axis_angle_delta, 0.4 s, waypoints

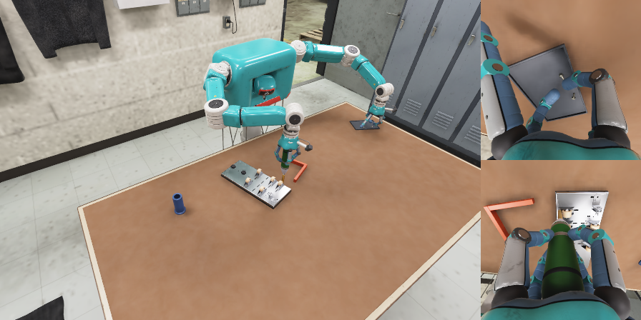R 520 -268 172, -2 -3 -100, -58 -81 4, 28, tips 0 -21 122, 22 0 122, 0 20 123, -19 0 122. L 502 507 26, 0 0 -100, 98 -17 0, 10, tips 0 12 111, 96 0 109, 0 -11 111, -95 0 110. Base. Camera 1071 -954 895, -60 48 -65, 63 78 0

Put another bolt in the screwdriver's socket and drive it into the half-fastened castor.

right position: 0.0 -0.1 -0.1; gripper: 1.3; thumb: 0.0 3.0 -1.9; index: -4.3 -0.3 -3.8; middle: 0.1 -4.3 -3.7; ring: 4.1 -0.3 -3.8
left position: 0.0 0.0 0.0; gripper: 1.0; thumb: 0.0 0.0 0.0; index: 0.1 0.0 -0.1; middle: 0.0 0.0 0.0; ring: -0.2 0.0 -0.2
base: 0.0 0.0 0.0
